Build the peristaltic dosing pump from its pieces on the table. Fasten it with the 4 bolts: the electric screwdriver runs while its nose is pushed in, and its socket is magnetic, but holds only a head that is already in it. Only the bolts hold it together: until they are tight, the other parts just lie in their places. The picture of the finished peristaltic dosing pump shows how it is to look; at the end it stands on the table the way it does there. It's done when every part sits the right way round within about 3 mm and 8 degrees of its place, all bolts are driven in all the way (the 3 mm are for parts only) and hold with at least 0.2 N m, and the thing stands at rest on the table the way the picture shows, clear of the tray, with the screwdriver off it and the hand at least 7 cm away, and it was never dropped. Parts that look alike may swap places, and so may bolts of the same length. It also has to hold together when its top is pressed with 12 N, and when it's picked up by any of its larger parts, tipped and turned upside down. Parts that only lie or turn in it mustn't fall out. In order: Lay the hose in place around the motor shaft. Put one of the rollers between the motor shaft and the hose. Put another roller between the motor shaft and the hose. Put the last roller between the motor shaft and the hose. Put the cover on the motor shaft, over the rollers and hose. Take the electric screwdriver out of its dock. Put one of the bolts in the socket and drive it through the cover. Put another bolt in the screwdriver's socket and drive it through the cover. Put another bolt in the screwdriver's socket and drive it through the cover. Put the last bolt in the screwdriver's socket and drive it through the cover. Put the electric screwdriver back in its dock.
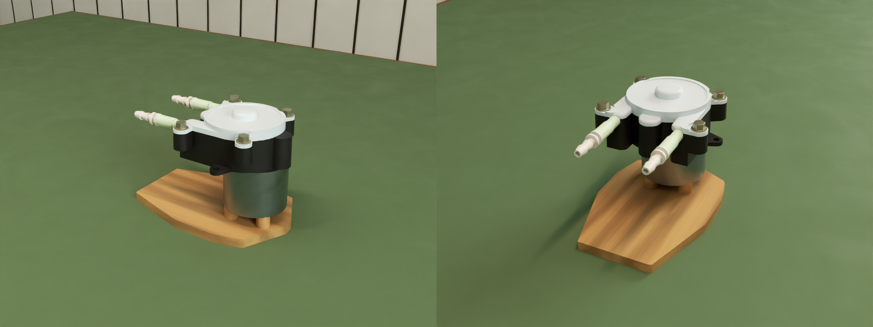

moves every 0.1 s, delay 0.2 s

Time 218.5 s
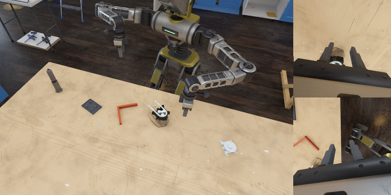C550 R461698499500600500512500599041e428656561 L556724403499600499480499402046e625670427

L542507479500493500500
L541509476500494500506
L541509473500494500500
L540510471500493500507
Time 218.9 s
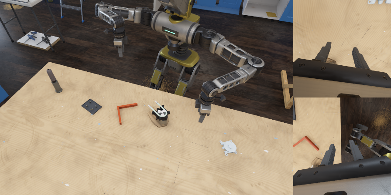C550 R461698499500600500513500599041e428656561 L575726395499600499490499401059e637669434

L540512470500493499500
L539514470500493499506
L537515470500493500500
L536515471500494500507
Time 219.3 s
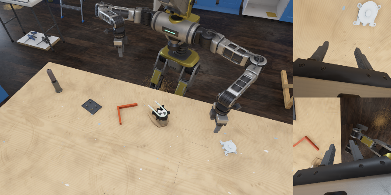C550 R461698499500600500513500599041e428656561 L593730383499600499499499400072e640669437

L534515472499494500500
L529517477499494499506e491502492
L521520484500496499500
L512519490500498500500
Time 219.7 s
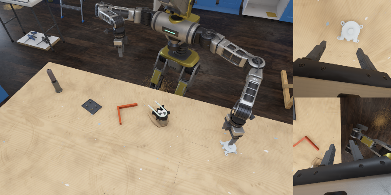C550 R461698499500600500512500599041e428656561 L610737369499600499510499401091e637671435

L505517495
L501512498
hold
L499501501499500500506
